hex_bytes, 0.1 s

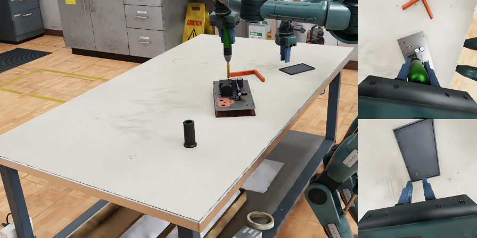R 468 716 2155, 0 100 0, 40 0 -92, 26. L 167 517 1850, 15 97 21, 84 -1 -55, 34. Base. Camera 776, -3 42 91, 100 7 0

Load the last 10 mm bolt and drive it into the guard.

800800800800800800C2C8007F17FC800800800FFF800800800
